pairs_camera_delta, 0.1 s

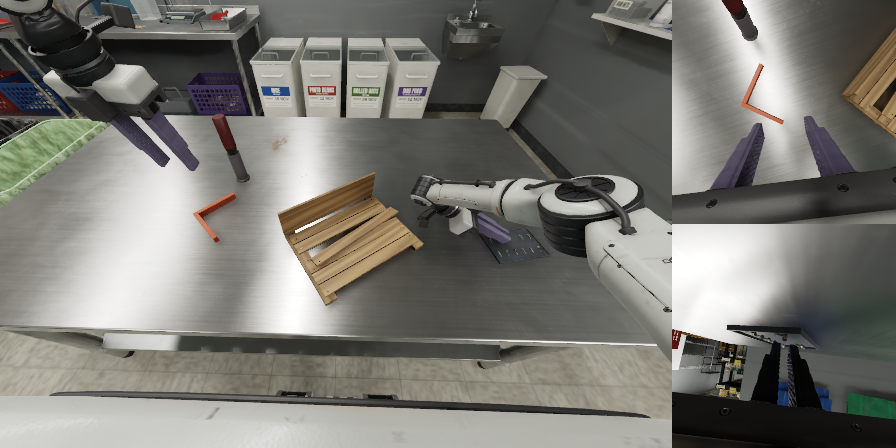R 452 31 608, 88 44 18, 25 -75 61, 11. L -316 -126 443, 5 46 89, 98 15 -13, 56. Base. Head 2 51. Camera 520, 0 -63 -78

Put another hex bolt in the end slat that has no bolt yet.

R: position x=+4 y=+4 z=+5 rotation rx=+0.0 ry=-0.1 rz=-0.1 | L: position x=+0 y=+0 z=+0 | base forward=+0 left=+0 turn_left=+0.0 | head pan=-0.1 tilt=+0.0
